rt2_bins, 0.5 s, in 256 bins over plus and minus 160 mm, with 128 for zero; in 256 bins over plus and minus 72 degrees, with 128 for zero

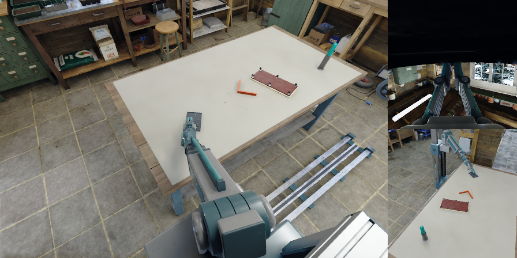R 649 -242 36, 80 -49 -34, 52 86 0, 6. Base. Camera 18 130 902, 51 -33 -79, -54 -84 0

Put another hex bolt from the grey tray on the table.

0 129 120 136 130 130 126 255 128 128 128
